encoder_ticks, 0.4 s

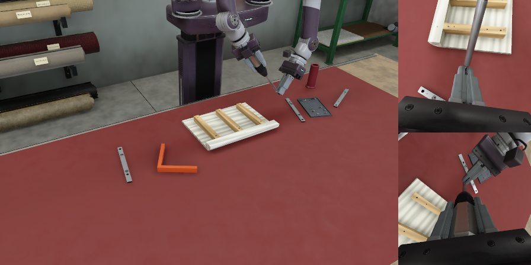R joints 3 25 31 105 75 38 -39, 434 -75 986, 14 59 -80, 50 65 57, 33. L joints -2 51 31 89 93 38 -2, 456 38 856, 14 -62 -77, -98 0 -18, 2. Torso joints 783. Base. Camera 1404 -870 1543, -71 40 -58, 48 88 1
2079,2331,2403,3238,2905,2478,1606,33,2026,2631,2402,3055,3109,2476,2028,2,783,0,0,2048

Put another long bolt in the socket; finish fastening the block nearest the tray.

2079,2307,2403,3244,2886,2483,1636,0,2026,2608,2397,3076,3099,2479,2040,3,771,0,0,2048
